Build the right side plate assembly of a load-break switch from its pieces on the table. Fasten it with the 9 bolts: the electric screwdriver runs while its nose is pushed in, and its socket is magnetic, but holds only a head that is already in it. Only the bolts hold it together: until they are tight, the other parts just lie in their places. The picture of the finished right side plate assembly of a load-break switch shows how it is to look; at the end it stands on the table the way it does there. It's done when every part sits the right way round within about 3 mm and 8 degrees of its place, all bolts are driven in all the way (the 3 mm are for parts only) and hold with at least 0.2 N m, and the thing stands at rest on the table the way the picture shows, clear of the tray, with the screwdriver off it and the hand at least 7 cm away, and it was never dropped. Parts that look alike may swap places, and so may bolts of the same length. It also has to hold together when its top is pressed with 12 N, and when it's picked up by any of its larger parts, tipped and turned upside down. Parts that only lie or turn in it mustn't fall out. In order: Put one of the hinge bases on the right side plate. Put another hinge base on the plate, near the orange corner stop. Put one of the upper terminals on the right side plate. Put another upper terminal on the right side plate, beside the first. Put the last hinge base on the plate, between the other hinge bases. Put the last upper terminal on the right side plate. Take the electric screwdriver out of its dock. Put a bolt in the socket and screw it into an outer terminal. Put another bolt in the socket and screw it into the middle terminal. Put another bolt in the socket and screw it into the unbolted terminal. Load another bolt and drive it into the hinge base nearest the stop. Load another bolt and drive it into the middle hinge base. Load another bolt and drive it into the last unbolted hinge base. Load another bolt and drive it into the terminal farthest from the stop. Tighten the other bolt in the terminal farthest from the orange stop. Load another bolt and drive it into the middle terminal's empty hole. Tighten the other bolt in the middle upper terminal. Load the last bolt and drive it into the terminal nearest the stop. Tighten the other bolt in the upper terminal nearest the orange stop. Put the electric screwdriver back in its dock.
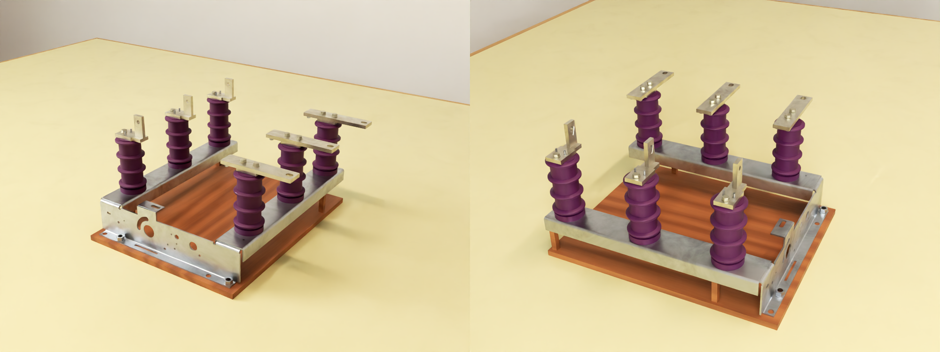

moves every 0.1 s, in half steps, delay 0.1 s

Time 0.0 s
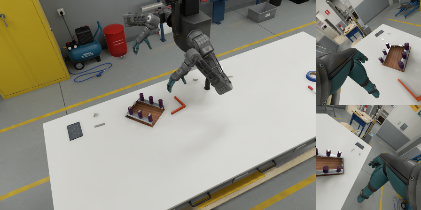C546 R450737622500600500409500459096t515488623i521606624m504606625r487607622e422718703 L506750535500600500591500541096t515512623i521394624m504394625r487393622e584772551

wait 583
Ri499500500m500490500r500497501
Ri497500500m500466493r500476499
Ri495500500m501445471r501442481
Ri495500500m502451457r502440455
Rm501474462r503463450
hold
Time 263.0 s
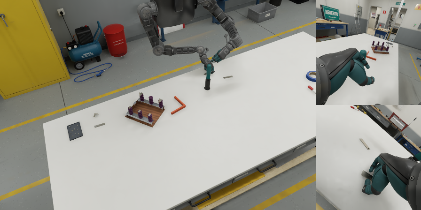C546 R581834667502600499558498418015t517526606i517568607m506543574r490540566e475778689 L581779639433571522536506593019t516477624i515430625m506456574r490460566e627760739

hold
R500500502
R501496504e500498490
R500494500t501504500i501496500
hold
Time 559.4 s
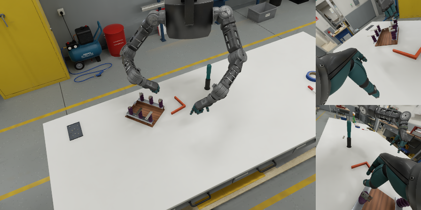C546 R469791571509595531597498476008t515531624i516564626m506544574r490540566e416755644 L544794518494600508597504523071t515512623i516396624m506457574r490460566e613745595

B472489540
B483493525
B494497510
hold
hold
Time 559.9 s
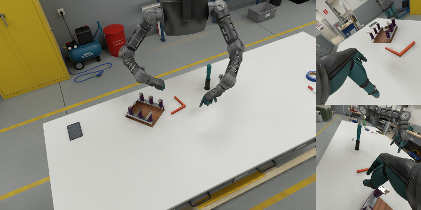C546 R476791577505595531599498489008t515531624i516564626m506544574r490540566e415755642 L558794533493600507593504536071t515512623i516396624m506457574r490460566e617745619

hold
hold
hold
hold
hold
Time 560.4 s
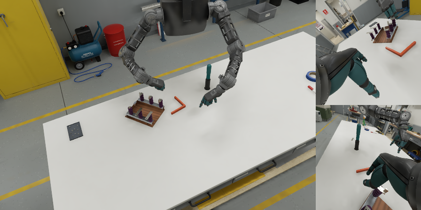C546 R476791576505595531599498488008t515531624i516564626m506544574r490540566e415755642 L558794532493600507593504535071t515512623i516396624m506457574r490460566e617745618

hold
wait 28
Lt500494501i499504501
L504502509500504500500t500484501i499512501
L509504520500508498500t500484499i500512501
L520510538499514496500t500487494i500509499
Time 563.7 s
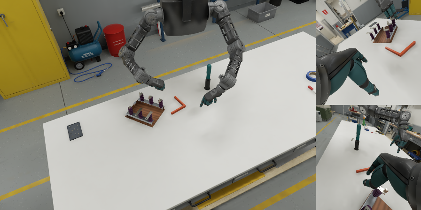C546 R477791576505595531599498489008t515531624i516564626m506544574r490540566e415755642 L558794533493600507594504534061t515505624i515402626m506457574r490460566e617745618

L528514555497522495500t500488486i500509489
L534518572496530493500t500489485i500511484
L539522585498534492500t501488488i501510484
L543522590498536492500t501488494i501509491
L543522592496536493500t501492498i501510497
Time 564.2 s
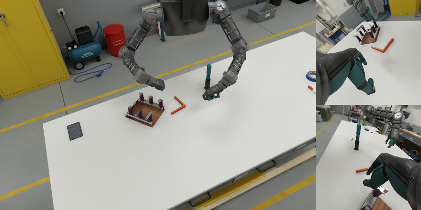C546 R477791576505595531599498489008t515531624i516564626m506544574r490540566e415755642 L566798549500600505599499512030t516483608i515421611m506457574r490460566e628749628

L543522592496538493500t501497500i501505500
L543522592499538494500i500505500
L542522588499538496500t500501500i500503500
L542522586499538496500
L542520586501538496500t499500499i500502499e544484543
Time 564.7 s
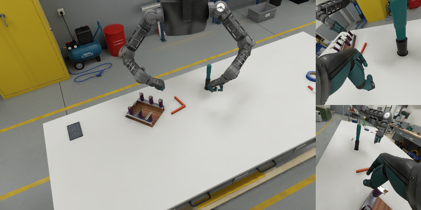C546 R477791576505595531599498488008t515531624i516564626m506544574r490540566e415755642 L579804574507600499597493478018t517476607i517431608m506457574r490460566e642750642

L541520585501538496500t500496499i501505498m500500498r500500498
L540520581501538498500t500493498i501507497m500500497r500500497
L540520581502538500500t501494499i501505499m500500497r500500497
L540518581502538500500t500501501i499496502m500500502r500500502
L542518578502538500500m500500502
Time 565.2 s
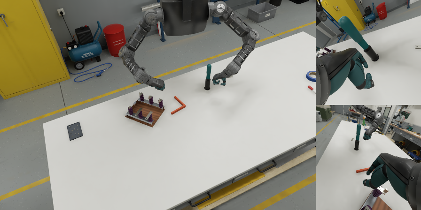C546 R477791576505595531599498488008t515531624i516564626m506544574r490540566e415755642 L590809597509600496583490444009t517471605i518438605m506457571r490460563e653745654

L541518576504538499500m500500502
L540518577504538501500m500500501
L537518575505538503500
L537518573507538502500
L534516572507536502500
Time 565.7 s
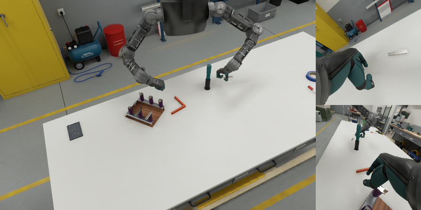C546 R477791576505595531599498488008t515531624i516564626m506544574r490540566e415755642 L601814618506600495557493418015t517474606i517432608m506457574r490460566e661739665

L534516572507536504500
L536516569507536504500
L535518566507534504500
L530520554507530504500
L523522544507524504500
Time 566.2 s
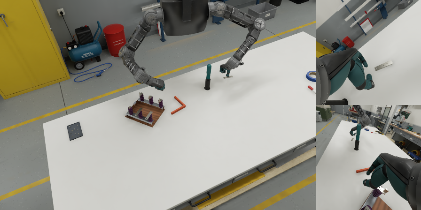C546 R477791576505595531599498489008t515531624i516564626m506544574r490540566e415755642 L610819637502600500527500404015t517474606i517432608m506457574r490460566e665733672

L515518527504514501500
L508514515502508501500
L503510505
hold
hold
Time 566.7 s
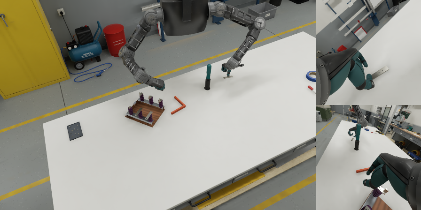C546 R477791576505595531599498489008t515531624i516564626m506544574r490540566e415755642 L614823645499600504514504401015t517474606i517432608m506457574r490460566e666732674

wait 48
L502502501
L506506501
L515514502
L519520503
L524524504500502498500
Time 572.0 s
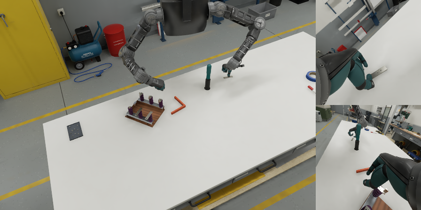C546 R477791576505595531599498489008t515531624i516564626m506544574r490540566e415755642 L616825645499600504514504401015t517474606i517432608m506457574r490460566e666732674

L526528504
L521528503
L517524504
L511516501
L504510501
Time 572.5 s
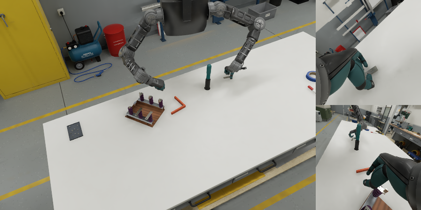C546 R477791576505595531599498489008t515531624i516564626m506544574r490540566e415755642 L622832646500600504513504401015t517474606i517432608m506457574r490460566e665733675

L502506500
hold
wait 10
L500502500
hold
hold
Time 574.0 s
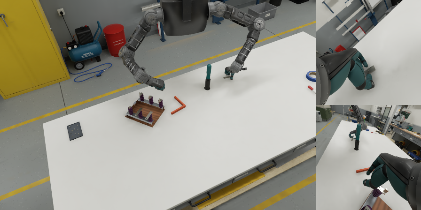C546 R477791576505595531599498489008t515531624i516564626m506544574r490540566e415755642 L622833646500600504513504401015t517474606i517432608m506457574r490460566e665734675

L500502500
hold
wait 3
L500502500
hold
hold
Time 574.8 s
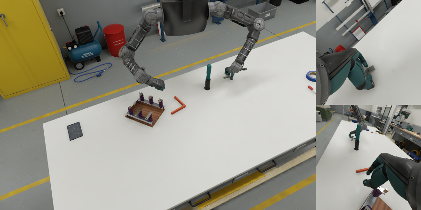C546 R477791576505595531599498489008t515531624i516564626m506544574r490540566e415755642 L622834646500600504513504401015t517474606i517432608m506457574r490460566e665734675

hold
L500502500
hold
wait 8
L500496500
L500494500t500498500i500503500
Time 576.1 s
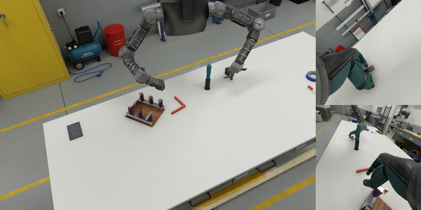C546 R477791576505595531599498489008t515531624i516564626m506544574r490540566e415755642 L622834646500600504513504401015t517474606i517432608m506457574r490460566e665735675

L500494500t501495500i501505500
Li501505500
Li501505500
Li500505500
Lt500499500i500505500
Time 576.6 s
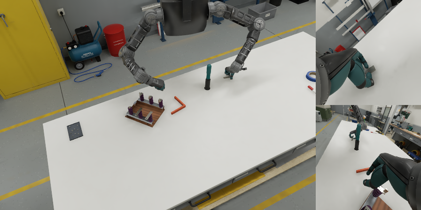C546 R477791576505595531599498489008t515531624i516564626m506544574r490540566e415755642 L622833646500600504513504401007t518469606i518438608m506457574r490460566e665734675

Lt500498500i501505500
Lt500497500i500500499
Lt500500499i500501499
Lt500498498i500504498m500500499r500500499
Lt500496497i501506497m500500497r500500497
Lm500500497
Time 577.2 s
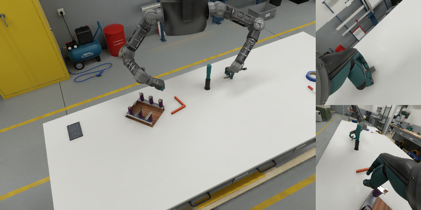C546 R477791576505595531599498489008t515531624i516564626m506544574r490540566e415755642 L622833646500600504513504401003t518467605i518442607m506457574r490460566e665734675

Lt500496499i500504499m500500497r500500497
Lt500497500i500503500m500500497r500500497
Lt500497500i500503500m500500497r500500497
Lt501497499i501504499m500500497r500500497
Lt501497499m500500497r500499497
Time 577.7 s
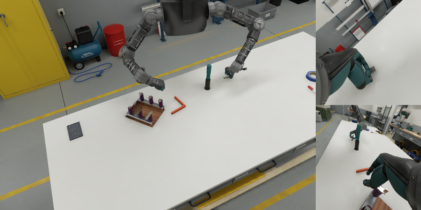C546 R477791576505595531599498489008t515531624i516564626m506544574r490540566e415755642 L622833646500600504513504401000t518462604i519448606m506457568r490460561e665734675

Lt500497499i500503499m500500497r500499497
Lt500496499i500503499m500500497
Lt500496499m500499498r500499498
hold
Li501504499m500499499r500499499
Lt501496499m500499499r500499499
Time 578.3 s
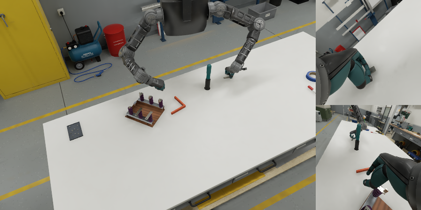C546 R477791576505595531599498489008t515531624i516564626m506544574r490540566e415755642 L622833646500600504513504401000t518461605i520449606m506456564r490458556e665734675

Lm500499499
Lt500495498i500504498
Lt500494498i500505498
hold
hold
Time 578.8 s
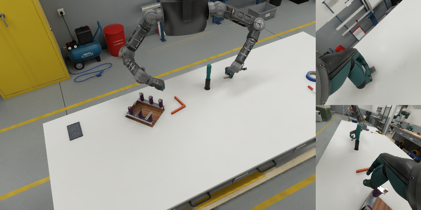C546 R477791576505595531599498489008t515531624i516564626m506544574r490540566e415755642 L622833646500600504513504401000t517461606i519450607m506455563r490457556e665734675

Lt501494497i501505497
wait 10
L500500500
L500498500
L500496500
L500494500
L500492500
L500488500
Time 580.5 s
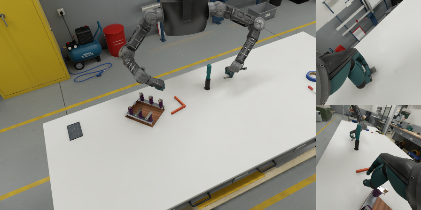C546 R477791576505595531599498489008t515531624i516564626m506544574r490540566e415755642 L622832646500600504513504401000t517460606i519450607m506455563r490457556e665733675

L500484500
L500478500
L500476500
L502476500
L500476500
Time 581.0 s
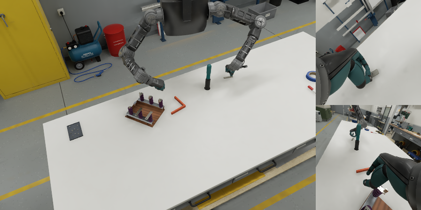C546 R477791576505595531599498489008t515531624i516564626m506544574r490540566e415755642 L622827646500600503513503401000t517460606i519450607m506455563r490457556e667730676

L500484500
hold
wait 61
L498500500t501495498i501503498m500500501r500500501
L492496500t500503501i499495500m500500502r500502504
L483492498500500502500t500510501i498485501m500501506r500502508
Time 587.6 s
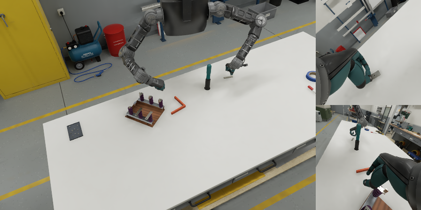C546 R477791576505595531599498489008t515531624i516564626m506544574r490540566e415755642 L622824646500600504513504401000t517460606i520450607m506455563r490457556e667728676

L474492494t500513501i498485500m500503509r500500507
L470492495t500511500i499488500m500501505r500501506
L470496497i499494500m500500506
L479500497
L487506499
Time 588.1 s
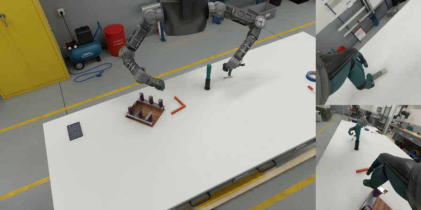C546 R477791576505595531599498489008t515531624i516564626m506544574r490540566e415755642 L616822645499600504513504401014t517473607i518433607m506457571r490460565e666731675

L496506499
L498504500
hold
hold
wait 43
L504502499
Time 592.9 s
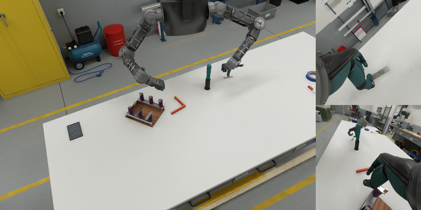C546 R477791576505595531599498489008t515531624i516564626m506544574r490540566e415755642 L614823645499600504513504401015t518474607i517432608m506457575r490460566e665733674

L508506500
L515514501
L521522501
L525528502500500498500
L528530503
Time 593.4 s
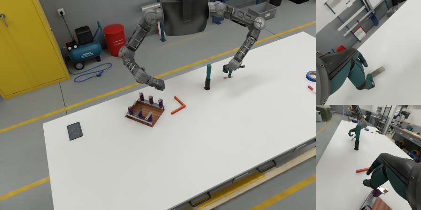C546 R477791576505595531599498489008t515531624i516564626m506544574r490540566e415755642 L618827645500600504513504401015t518474607i517432608m506457575r490460566e665733675

L523530503
L517524502500502500500
L508518500
L502512500
hold
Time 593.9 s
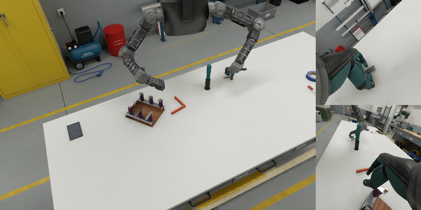C546 R477791576505595531599498489008t515531624i516564626m506544574r490540566e415755642 L622834645500600504512504401015t518474607i517432608m506457575r490460566e665734675

hold
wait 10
L500502500
hold
L500502500
hold
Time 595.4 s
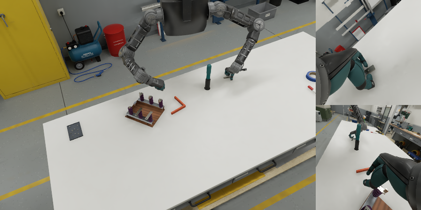C546 R477791576505595531599498489008t515531624i516564626m506544574r490540566e415755642 L622834645500600504512504401015t518474607i517432608m506457575r490460566e664735675

hold
L500502500
hold
hold
hold
hold
Lt499501500
hold
hold
hold
Lt500500501
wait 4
L500498500
L500494500t500496500i500505500
Li501505500
Lt501496500i501505500
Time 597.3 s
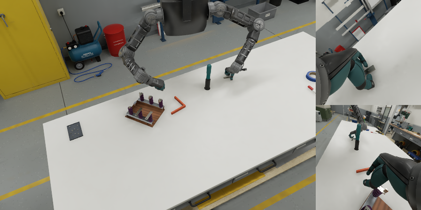C546 R477791576505595531599498489008t515531624i516564626m506544574r490540566e415755642 L622834645500600504512504401014t517474607i517433608m506457575r490460566e665735675

Li501505500
Lt500498500i500505500
Lt500498500i500505500
Lt500497500i500501500
Lt500499500i500501500
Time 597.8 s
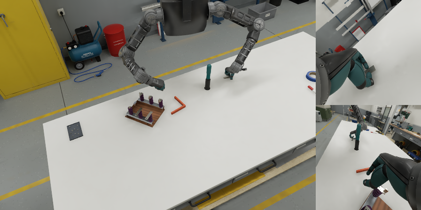C546 R477791576505595531599498489008t515531624i516564626m506544574r490540566e415755642 L622834645500600504512504401005t518468607i518440608m507457575r490460566e665735675

Lt500499498i501503498m500500499
Lt500497497i501506497m500500497r500500497
Lt500495497i501507496
Lm500500497r500500497
Lm500500497r500500497
Lm500500497
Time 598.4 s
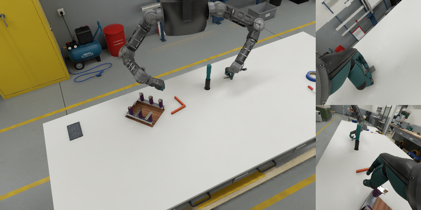C546 R477791576505595531599498489008t515531624i516564626m506544574r490540566e415755642 L622834645500600504512504401005t518468607i518441608m507457571r490460563e665735675

Lm500500497r500500497
Lm500500497r500499497
Lm500500497
Lm500500497r500499498
Lm500500497r500499498
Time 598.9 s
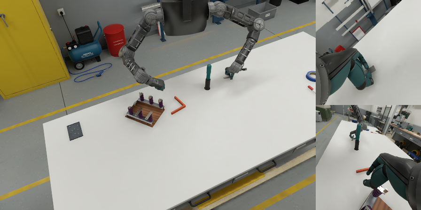C546 R477791576505595531599498489008t515531624i516564626m506544574r490540566e415755642 L622834645500600504512504401005t518468607i518440608m507457567r490459558e665735675

Lm500499498
Lm500499498r500499499
Lm500499499r500499499
Lm500499499
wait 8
L500498500
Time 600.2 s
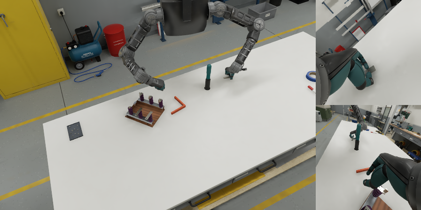C546 R477791576505595531599498489008t515531624i516564626m506544574r490540566e415755642 L622834645500600504512504401005t518468607i518440608m507455563r490457556e665735675

L500496500
L500492500
L500488500
L500484500
L500482500
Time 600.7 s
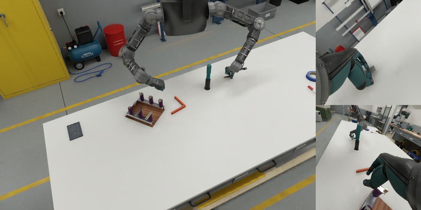C546 R477791576505595531599498489008t515531624i516564626m506544574r490540566e415755642 L622832645500600504512504401005t518468607i518441608m507455563r490457556e665734675

L500478500
L500476500
L502474500
L500478500
hold
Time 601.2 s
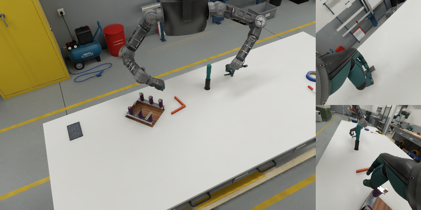C546 R477791576505595531599498489008t515531624i516564626m506544574r490540566e415755642 L622825645500600504512503401005t518468607i518441608m507455563r490457556e667730676

hold
hold
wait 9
Li501506497
hold
hold
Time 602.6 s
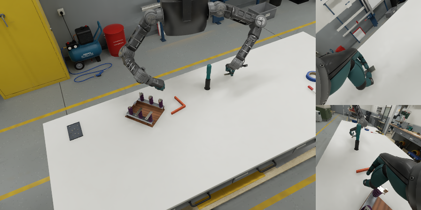C546 R477791576505595531599498489008t515531624i516564626m506544574r490540566e415755642 L622825645500600504512504401005t518468607i518441608m507455563r490457556e667729676

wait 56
L499498496
L497492486
L491486471
L485480454
L477472440
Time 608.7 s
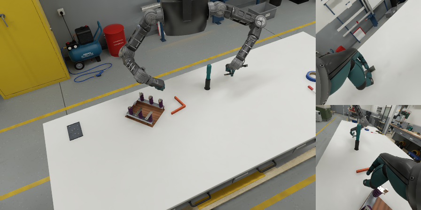C546 R477791576505595531599498489008t515531624i516564626m506544574r490540566e415755642 L621823642500600504512504401005t518468607i518440608m507455563r490457556e667730675

L474466426
L475466422
L476468430
L482474445
L489482464
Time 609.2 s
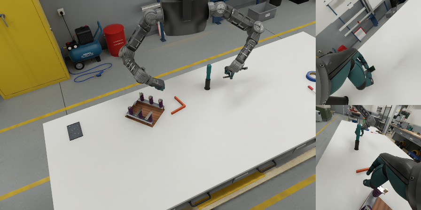C546 R477791576505595531599498489008t515531624i516564626m506544574r490540566e415755642 L615815624500600504512504401005t518468607i518440608m507455563r490457556e661738664

L493490479
hold
L500500498
hold
hold
hold
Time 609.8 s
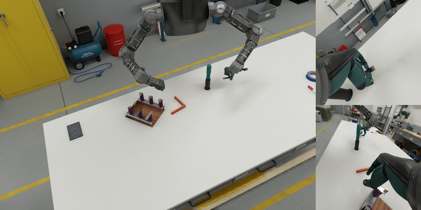C546 R477791576505595531599498489008t515531624i516564626m506544574r490540566e415755642 L613812618500600504512504401005t518468607i518440608m507455563r490457556e659739660

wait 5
B500500496
B500500488
B500500478
B500500469
B500501460
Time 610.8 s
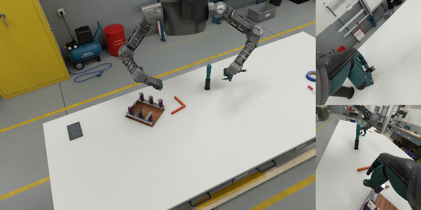C546 R472791579507595531599498484008t515531624i516564626m506544574r490540566e414755646 L610812614500600504508504400005t518468607i518440608m507455563r490457556e658739656

B500501452
B500500445
B500499439
B500500433
B500500428
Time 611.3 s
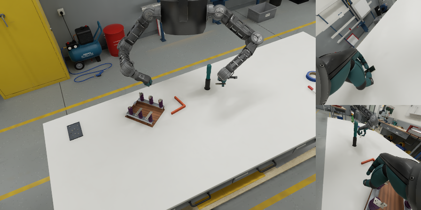C546 R451791592513595529593498464008t515531624i516564626m506544574r490540566e408755668 L594812599501600504488504401005t518468607i518440608m507455563r490457556e651739632

B500500424
B500500421
B500500419
B500500419
B500500420
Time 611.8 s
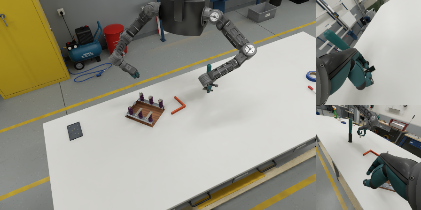C546 R428791619521595524579498438008t515531624i516564626m506544574r490540566e409755704 L566812584502600503459504409005t518468607i518440608m507455563r490457556e631739599

B500500422
B500500425
B500500428
B500500433
B500500439
